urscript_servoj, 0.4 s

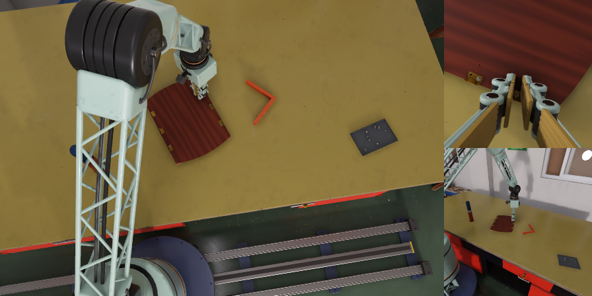R joints 24 41 108 1 31 31, 708 -297 39, 0 0 -100, 82 58 0, 11. Torso joints 25. Base. Camera 107 -308 1235, 30 -3 -95, -13 -99 -1
servoj([0.4150, 0.7122, 1.8840, 0.0098, 0.5471, 0.5339])
rq_move(239)
set_torso([0.025])
set_base([0.000, 0.000, 0.0000])

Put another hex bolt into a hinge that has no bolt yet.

servoj([0.4149, 0.7085, 1.8827, 0.0097, 0.5519, 0.5339])
set_base([0.000, 0.000, 0.0002])
